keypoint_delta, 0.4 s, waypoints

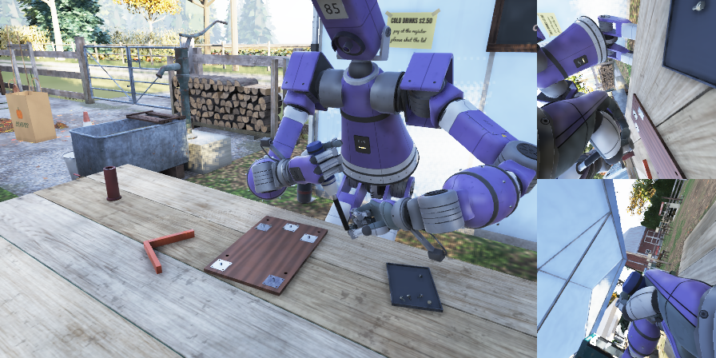R 167 210 751, 91 -42 3, 0 -8 -100, 0, tips 35 64 102, 20 38 68, 5 37 67, -9 34 62. L 175 405 741, -87 46 16, -22 -9 -97, 0, tips 19 -40 106, 20 -53 107, 7 -44 64, -10 -42 57. Base. Camera 498, 0 35 94, 100 0 0

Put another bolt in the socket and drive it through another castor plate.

R500500500501500500501500500t500502499i500507490m500507491r499510493 L500500499t499497499i500503498m500500500r500501500 B500500500
